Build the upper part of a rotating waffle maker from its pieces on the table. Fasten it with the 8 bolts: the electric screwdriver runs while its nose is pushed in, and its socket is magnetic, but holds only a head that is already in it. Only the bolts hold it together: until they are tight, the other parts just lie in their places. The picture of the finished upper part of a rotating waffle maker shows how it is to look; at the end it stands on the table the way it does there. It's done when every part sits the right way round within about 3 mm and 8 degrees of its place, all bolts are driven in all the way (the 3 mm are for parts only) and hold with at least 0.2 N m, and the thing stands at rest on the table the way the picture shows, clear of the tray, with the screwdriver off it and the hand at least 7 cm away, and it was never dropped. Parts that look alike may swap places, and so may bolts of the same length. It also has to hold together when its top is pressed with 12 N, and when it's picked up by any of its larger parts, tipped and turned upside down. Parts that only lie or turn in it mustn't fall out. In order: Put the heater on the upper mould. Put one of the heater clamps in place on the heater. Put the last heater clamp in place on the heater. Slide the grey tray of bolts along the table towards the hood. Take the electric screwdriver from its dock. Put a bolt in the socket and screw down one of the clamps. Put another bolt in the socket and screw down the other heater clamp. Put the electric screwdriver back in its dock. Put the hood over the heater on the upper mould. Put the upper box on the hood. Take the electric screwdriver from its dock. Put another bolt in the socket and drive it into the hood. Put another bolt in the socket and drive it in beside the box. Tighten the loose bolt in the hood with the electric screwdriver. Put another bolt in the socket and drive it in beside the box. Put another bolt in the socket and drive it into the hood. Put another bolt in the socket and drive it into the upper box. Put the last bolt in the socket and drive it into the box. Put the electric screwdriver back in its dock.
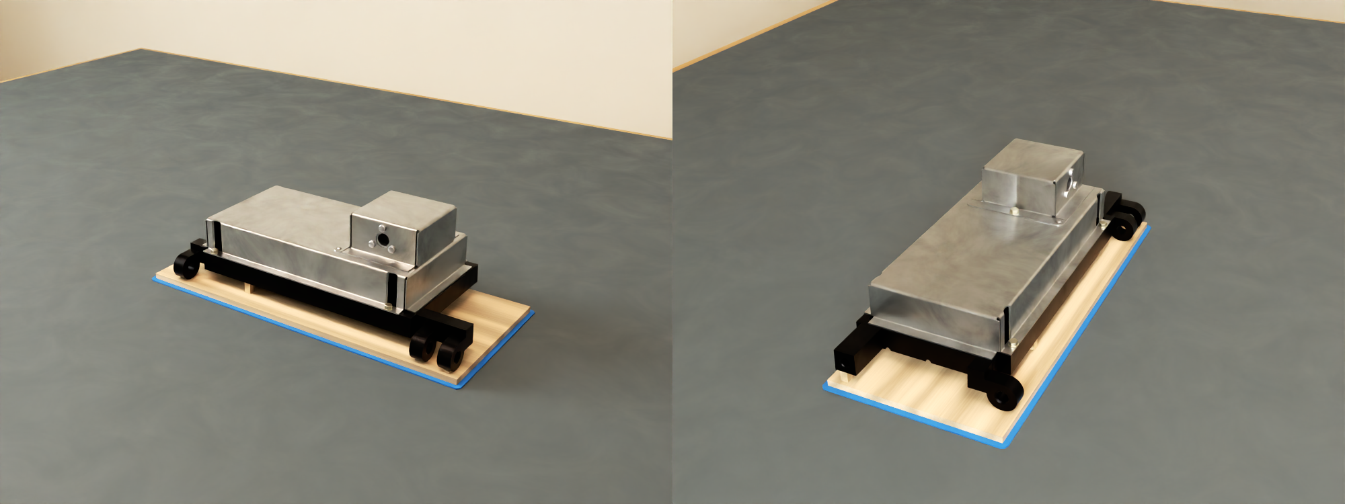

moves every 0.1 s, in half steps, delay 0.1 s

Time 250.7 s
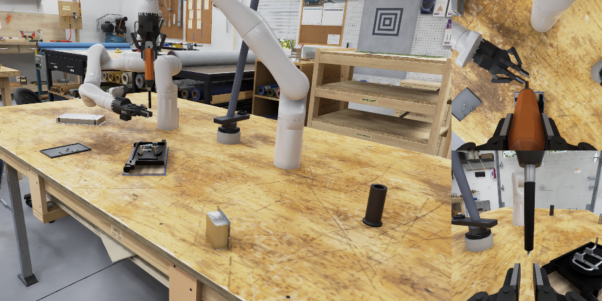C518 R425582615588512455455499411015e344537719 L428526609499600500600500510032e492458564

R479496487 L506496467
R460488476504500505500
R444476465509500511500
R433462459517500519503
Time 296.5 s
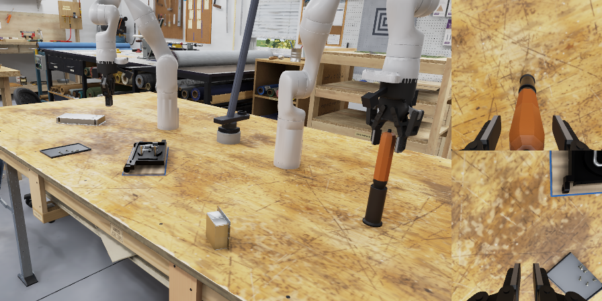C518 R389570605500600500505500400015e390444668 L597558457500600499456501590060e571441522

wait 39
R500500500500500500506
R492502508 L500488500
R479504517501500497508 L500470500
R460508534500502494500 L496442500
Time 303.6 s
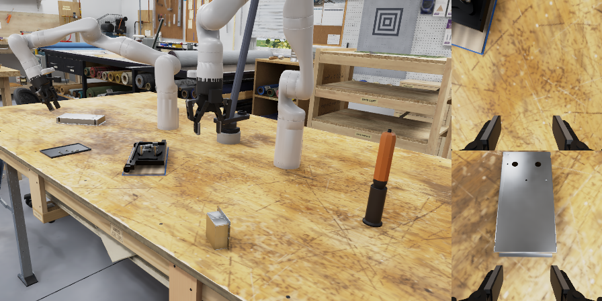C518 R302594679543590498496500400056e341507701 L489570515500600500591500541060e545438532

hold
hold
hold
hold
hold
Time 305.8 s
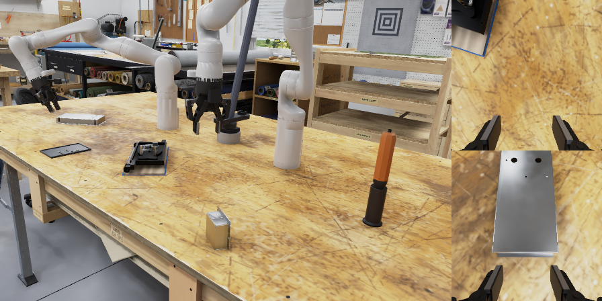C518 R302597680542591498496500400056e341507701 L489570515499600501591500540060e545438532

R508534499
R511524500
R515514500500502500500
R520504502500504500500
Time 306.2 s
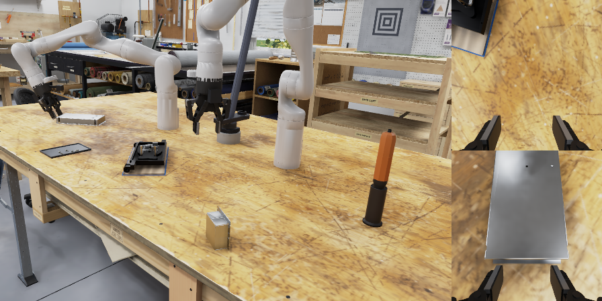C518 R304604680542591498495500400056e341510703 L489570515499600501591500540060e545438532

R531500507500512500500
R551500513500520500500
R564500514500526500500e546464570
R573500513498528501500
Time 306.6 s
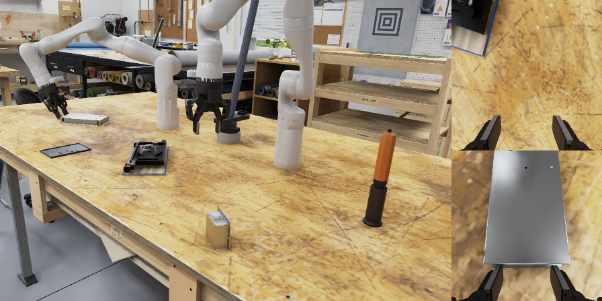C518 R313604682542591493482501402056e348504713 L489570515499600501591500540060e545438532

R576502510497528499500
R574500506497528499500
R576502501499528498500
R574498500499530498500
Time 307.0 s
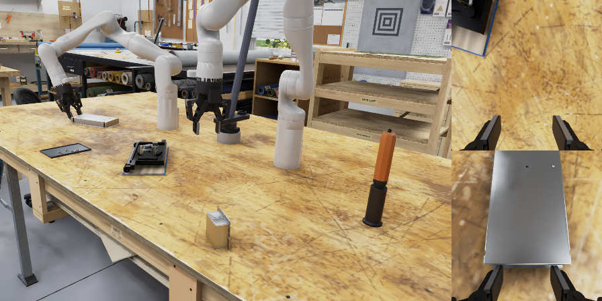C518 R326604684539591486465500406056e356498723 L489570515499600501591500540060e545438532

R574500495497530499500
R572498492497530499500
R574498486500528500500
R573500483500528500500
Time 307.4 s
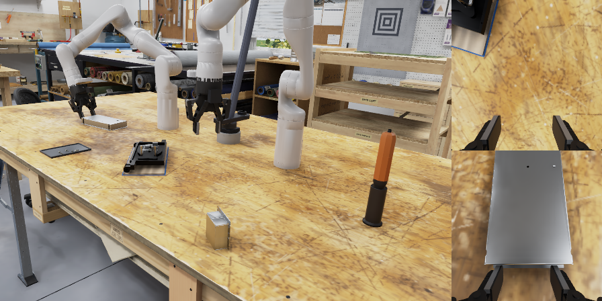C518 R341604683536591477446500416056e368489731 L489570515499600501591500540060e545438532

R568500482497528499500
R563502480497526499500
R551498481498522501500
R537498485497516499500
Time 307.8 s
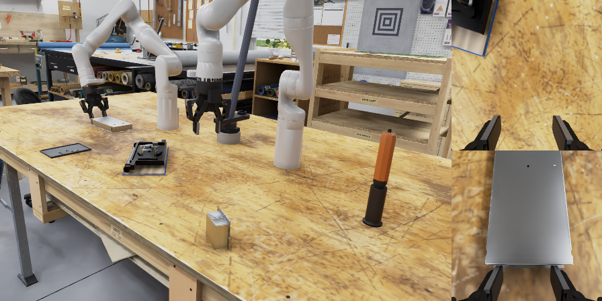C518 R356604679530591471430500428056e380480735 L489570515499600501591500540060e545438532

R514498498499510498500
R499502507
R490500513
hold
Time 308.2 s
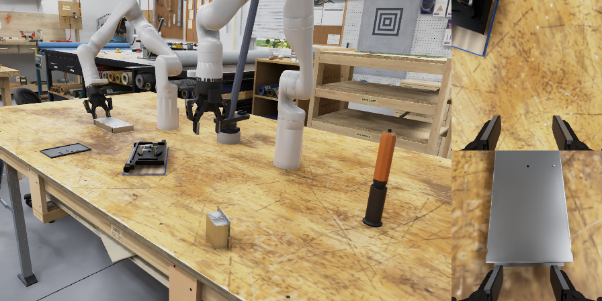C518 R357604680529591469427500431056e382480736 L489570515499600501591500540060e545438532

R496500502
hold
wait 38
L500500500500500500504
R498498501505500507500 L493502509500496500500
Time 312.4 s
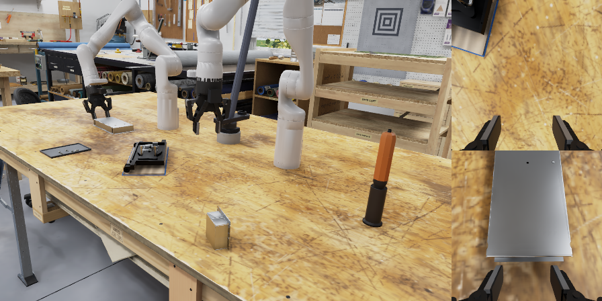C518 R356604680529591469427500432056e382480736 L489570515499600501591500540060e545438532

R498496501515500515500 L482504525501490502503
R496492502524498522500 L466506544503482503500
R496490500529498527500 L455508558506476504500
R496488500526500526500 L448510567506472504500
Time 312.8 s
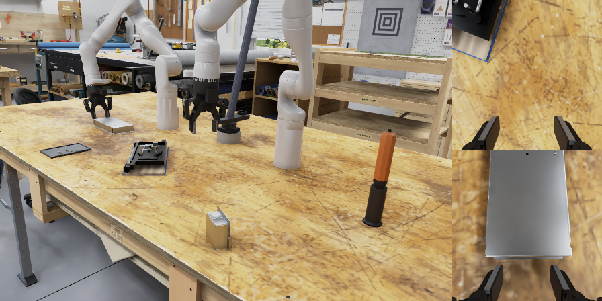C518 R356604680521595478428500431056e383472730 L485571520498600502588501547063e543438533

R497490499521500519500 L445510571506470504505
R498494501514500512500 L442510574507470506500
L442510574509470505507
L443510576508468503500
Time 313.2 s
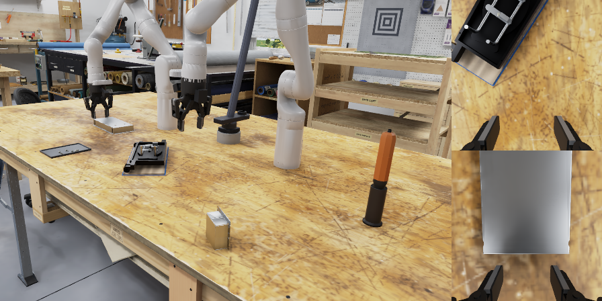C518 R355602680507600493428500431056e385460715 L473573535494600506576501565063e535439533

L441510577508468503500
L439510582510468504500
L438510580510468504505
L437510583510468504500
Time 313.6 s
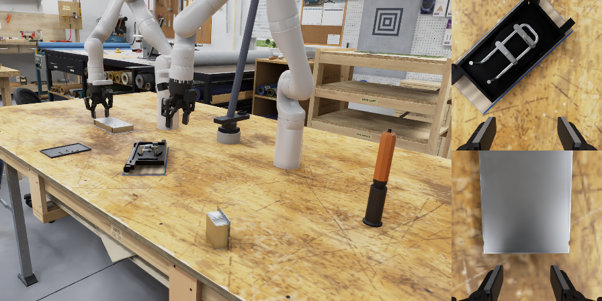C518 R355602680506600494428500431056e385459714 L459576553490599511556497583075e522442537

L437510583510466502503
L437510583510466502500
L437510583512468502500
L439510582512468502500
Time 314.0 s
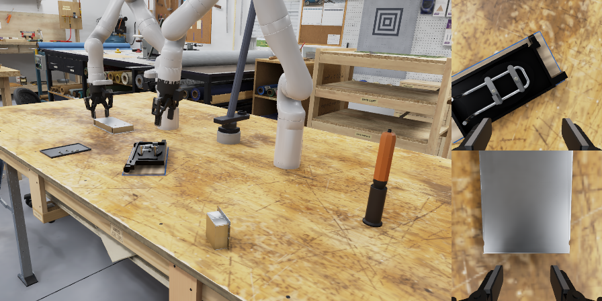C518 R355602680506600494428500431056e385459714 L447578568486598514536492593078e513445542

L438510580512466502505
L439512582512468502500
L438512580512468502500
L439512582513468501500
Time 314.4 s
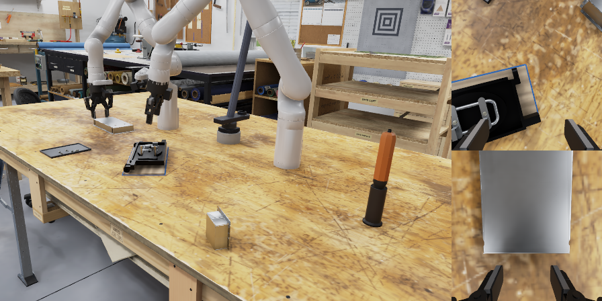C518 R355602680506600494428500431056e385459714 L433580586482596519513483598083e503450551

L439510582513468501500
L439510582514468498500
L437508583514468498500
L438510580514468498500
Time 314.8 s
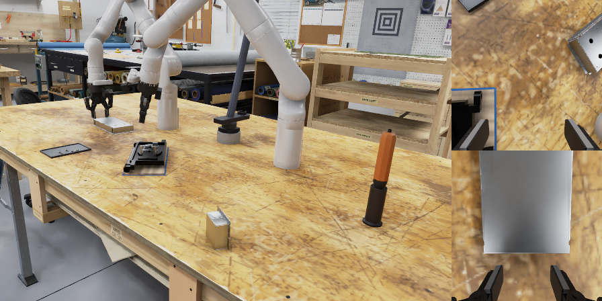C518 R355602680506600494428500431056e385459714 L418583605477594524486472595083e491458563

L439512582514468498500
L436512581514468498500
L437512583514468498500
L439512582516470498500
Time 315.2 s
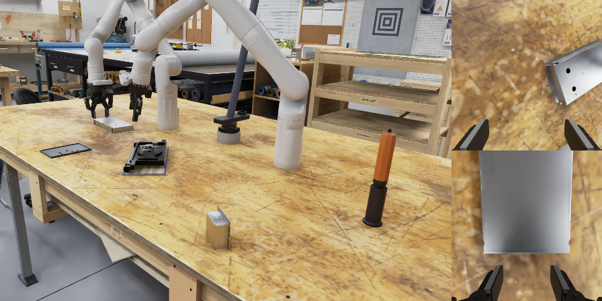C518 R355602680506600494428500431056e385459714 L406585620473592528466464587083e486465572

L440512581516470498500
L442510574514472498500
L448508569514476498500
L463512546510482498500
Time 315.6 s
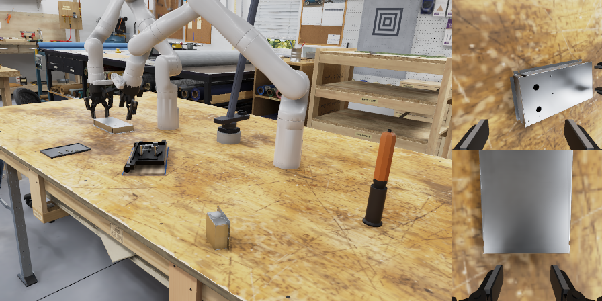C518 R355602680506600494428500431056e385459714 L392588639469589532445456571083e478477586

L478518524506490500500
L490516508503496501500
hold
hold
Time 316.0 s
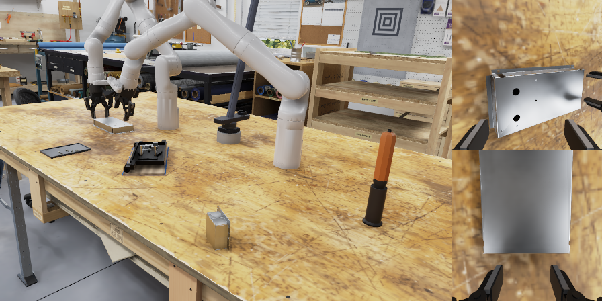C518 R355602680506600494428500431056e385459714 L388591644468589533440454565083e476481588

L500498500
hold
L500500500
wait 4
R502500499 L500502500
R505506496 L498512501
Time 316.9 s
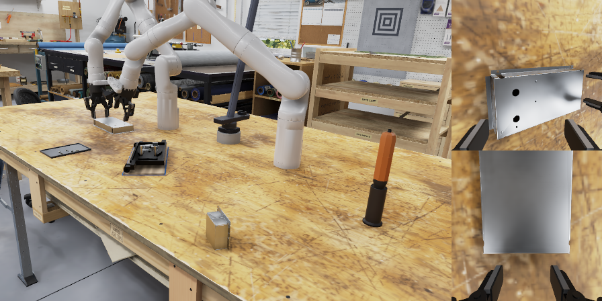C518 R355602680506600494428500431056e385459714 L388591644467588533440453565083e476481588

R508512492500498500500 L498526501
R511510489 L498536501
R509504490 L497532503
L495528504
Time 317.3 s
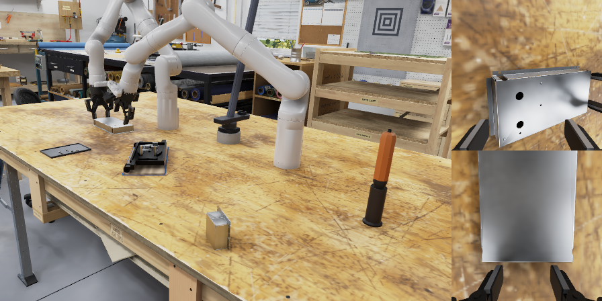C518 R357604678506600493428500430056e383460714 L388595644468589533440454565083e475484589

L496526506
R500500500 L494516507
L491506510
R503500497 L493502509
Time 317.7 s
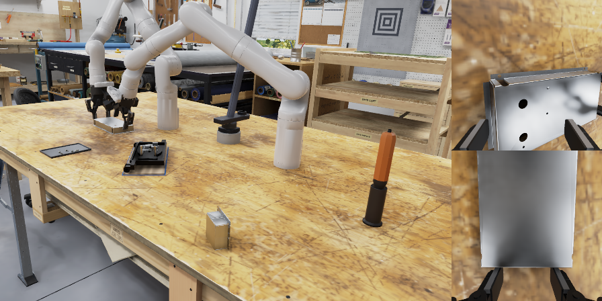C518 R357604678506600494428500430056e383459713 L387600645467588533440453565083e473487590

R505500496 L494502507
R506500493 L494500507
R510500492 L490498508
R509500490
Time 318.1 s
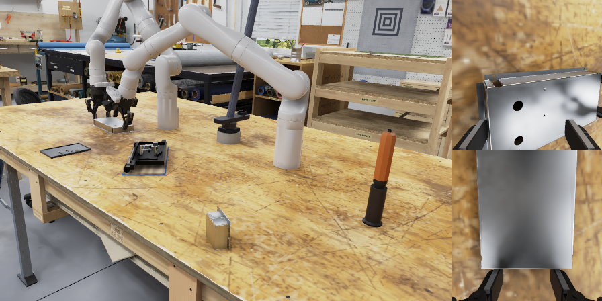C518 R358604677506600494428500431056e383459712 L386601646468589533440454565085e472490591

hold
L492498508503500503500
R510502492
hold
hold
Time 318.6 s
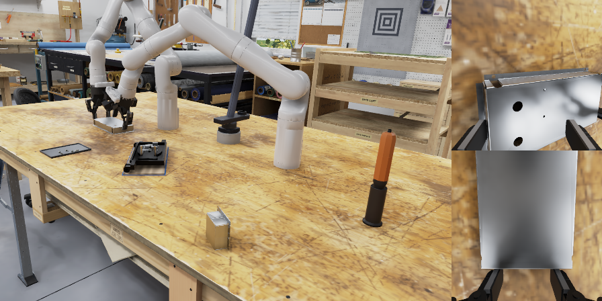C518 R358604677505600494428500431056e383458711 L386601646468589532439455565085e472490591

R511496491 L491492510
R512486488 L489482511
R514472486 L488464514
R515456485e537482506 L487442516
R517446473497502497500 L485424506504502505500
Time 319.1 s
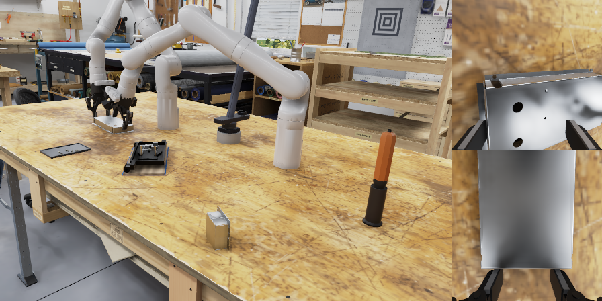C518 R358599677505600495428500431056e389455711 L386599646469590532439456565085e473488591

R521442457497504497500 L488418486504506505500
R525444440497506497500 L490420465505508507500
R529450429498508494500 L493428453505510507500
R532462422498510494500 L494440444504512505500
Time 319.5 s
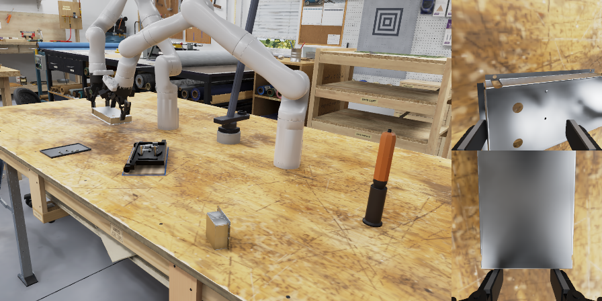C518 R359588671503600495425499434056e396449707 L385588639470590533441456568085e475482585

R535470416496510495500 L494450440506514504500
R536480414496510495500 L498460438506514504500
R539490410496510495500 L500474437504514505500
R540498410496510495500 L504482438504514505500
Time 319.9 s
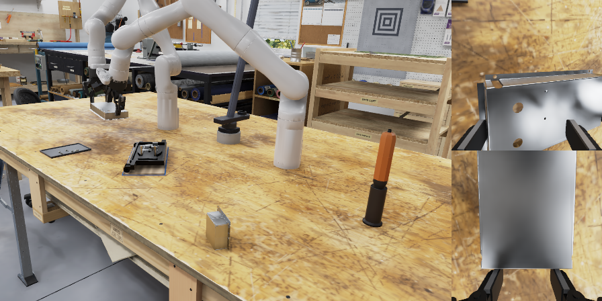C518 R364581654503600494418499442056e400443694 L387579620473590536448456573085e476475567

R544500408496510495500 L509486438506516504500
R545500410497510497500 L511484439506516504500
R548500411497512497500 L515486442506516504500
R552500411497512497500 L520490444506516504500
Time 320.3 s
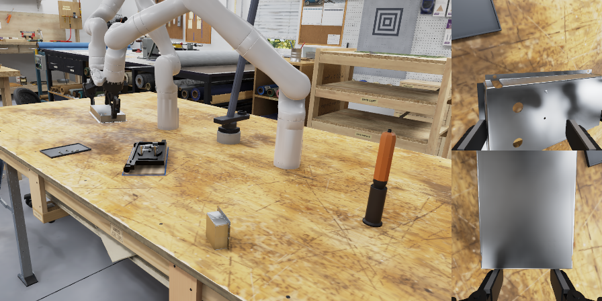C518 R370581640503600494413499450056e399442685 L389579603477590538455456578085e477473556

R554498411497510497500 L523490445506516504500
R558498415497510497500 L529490449505516502500
R561498418495510498500 L533490454503516503500
R564498419495510498500 L535492455504516505500
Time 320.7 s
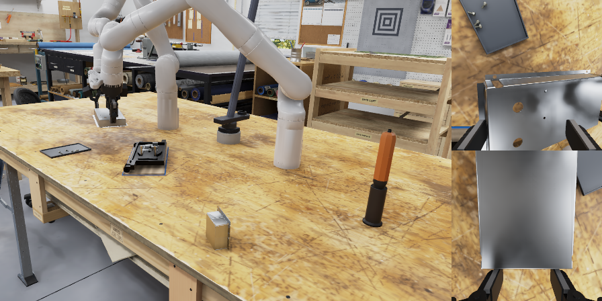C518 R382581623502600494408500462056e401440671 L396579584482590541465455582085e480471540

R565498421495510498500 L539492458506516504500
R566498423495510498500 L541492459505514502500
R567498427495508498500 L545492466505514502500
R566496429495508498500 L546496470505516502500
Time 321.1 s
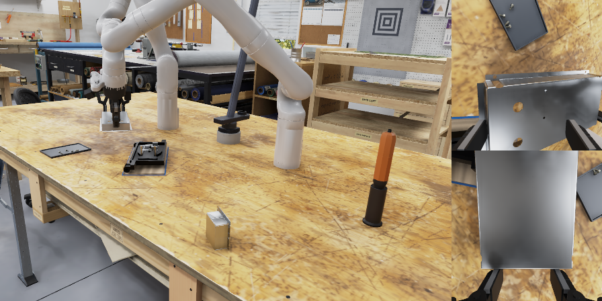C518 R393581612501600494404500471056e403439663 L404578572485589542473455585085e484469532

R567496431495508498500 L547496472505514502500
R570496434493508499500 L549494473505514502500
R571496436493510499500 L551494477505514502500
R571496436495508498500 L554494478503514501500
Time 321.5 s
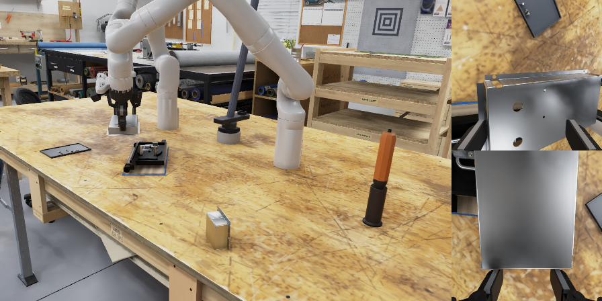C518 R407581601501600494402500479056e407439653 L414578561489589544481455587085e490466524

R572496433495508498500 L555494477503512501500
R575494434493508499500 L558496478504512500500
R575492434493506499500e517506458 L560498477506510500500
R569494437493504499500 L560498482504508500500
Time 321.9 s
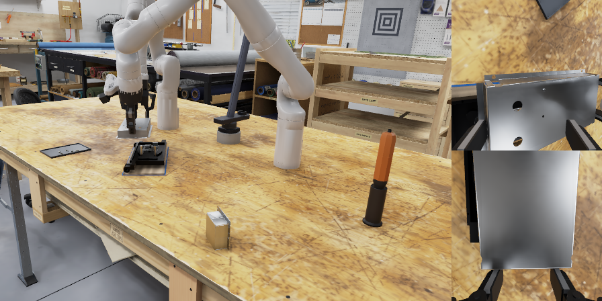C518 R422582592500600494401499487056e412439644 L426578551493589544488455589085e497463518

R562494442 L555500486
R546502455 L540506497
R525514466 L522520506
R510526478 L511530515
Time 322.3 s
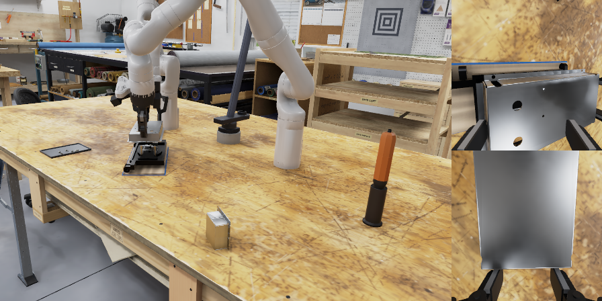C518 R434582585500600494401499490056e415441635 L437578543494590544491455589085e504460514

R506530482 L504536516
R505528485 L502534514
R504524488 L502528514
R504514488 L502518514
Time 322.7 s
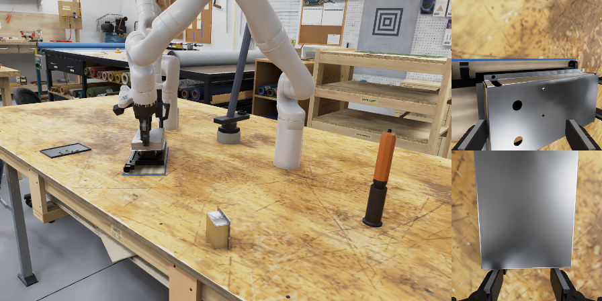C518 R435590584500600493401500489056e415444627 L438586543494589545491455589085e502464510

R504504488
L499500513
hold
hold
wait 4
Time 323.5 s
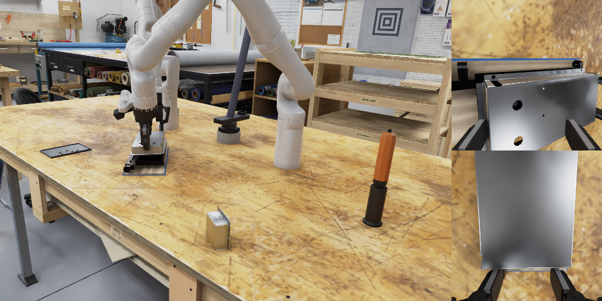C518 R435592584501600493401500489056e415445626 L438588543494589545491455589085e501465510

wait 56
R501492487499498503500 L501498513506500504500
R501490487500498506500 L500500511508500508500
R503494486499498507500 L502502510505500507500
R502502488 L501506513
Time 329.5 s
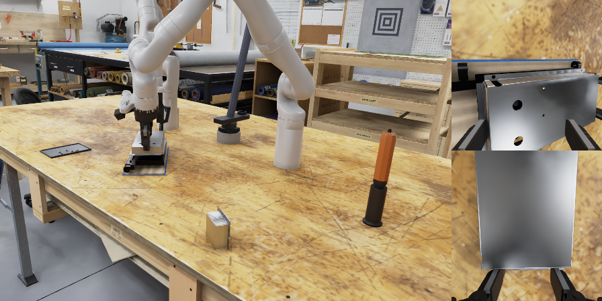C518 R435591584498600494401497489056e416444626 L438588542491588547492453588084e503465508

R502506488 L501506513
R502506488 L501508513
R504504488 L501508513
R504506488 L501510513
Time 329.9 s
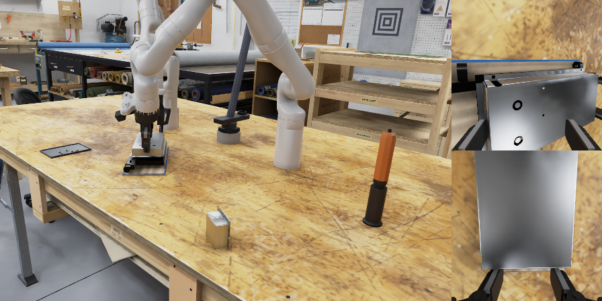C518 R435593584497600494401496488056e418445623 L438590542490588546492453588084e503465507

R504506488 L502508514
R502504488 L502506514
R502502488 L502506514
R502502488
